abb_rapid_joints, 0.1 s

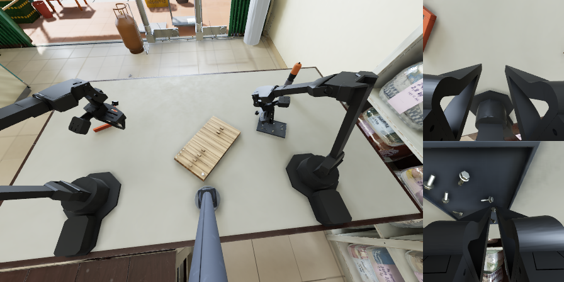R joints 31 23 108 -22 79 -28, 357 -379 17, -22 -55 -81, 93 -37 0, 6. L joints 28 -14 120 0 74 -1, 302 342 149, 1 0 -100, -49 -87 -1, 34. Head -6 60. Camera -94 -7 652, 50 -5 -87, -10 -100 0
T_ROB_R: MoveAbsJ [30.8,23.3,108.3,-21.6,79.4,-27.7], vmax, fine, tool0;
T_ROB_R: g_MoveTo 6.5;
T_ROB_L: MoveAbsJ [28.2,-14.3,119.8,-0.4,74.1,-0.7], vmax, fine, tool0;
T_ROB_L: g_MoveTo 33.7;
Set_head [-5.6,60.0];

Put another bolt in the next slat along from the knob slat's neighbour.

T_ROB_R: g_MoveTo 1.9;
T_ROB_L: g_MoveTo 33.4;
